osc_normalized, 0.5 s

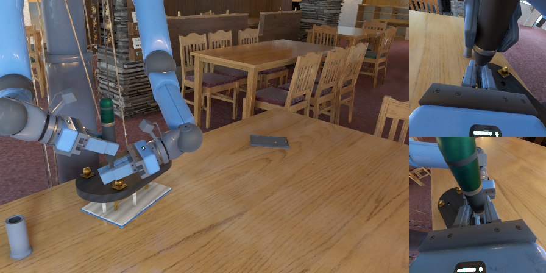R 527 -111 217, 11 89 -45, 99 -14 -4, 29. L 521 -124 140, -21 -93 -30, -98 20 4, 14. Base. Camera 1291 -403 573, -74 55 -38, 58 81 3

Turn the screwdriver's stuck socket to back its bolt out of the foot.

[0.000, 0.000, 0.000, 0.000, 0.000, 0.000, 1.00, 0.000, 0.000, 0.000, 0.000, 0.000, 0.000, 1.00, 0.000, 0.000, 0.000]
